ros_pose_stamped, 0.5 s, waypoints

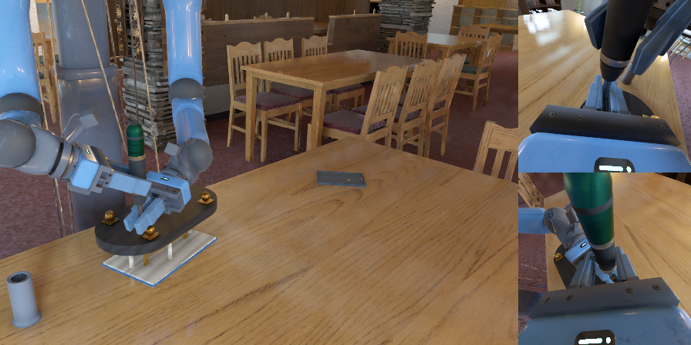R 526 -110 220, 11 88 -46, 99 -14 -4, 38. L 531 -123 139, 46 -83 -31, -86 -50 4, 14. Base. Camera 1291 -403 573, -74 55 -38, 58 81 3
right_pose: {position: {x: 0.5262, y: -0.1097, z: 0.2199}, orientation: {x: -0.652, y: -0.552, z: -0.383, w: 0.352}}
right_gripper: {position: 0.0378}
left_pose: {position: {x: 0.5309, y: -0.1234, z: 0.1387}, orientation: {x: 0.707, y: -0.393, z: 0.500, w: 0.309}}
left_gripper: {position: 0.0137}
base: {forward: 0.0000, left: 0.0000, turn_left: 0.000}

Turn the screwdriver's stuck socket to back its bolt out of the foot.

right_pose: {position: {x: 0.5272, y: -0.1100, z: 0.2159}, orientation: {x: -0.654, y: -0.553, z: -0.379, w: 0.352}}
right_gripper: {position: 0.0374}
left_pose: {position: {x: 0.5331, y: -0.1242, z: 0.1383}, orientation: {x: 0.706, y: -0.394, z: 0.502, w: 0.307}}
left_gripper: {position: 0.0000}
base: {forward: 0.0001, left: 0.0000, turn_left: 0.000}
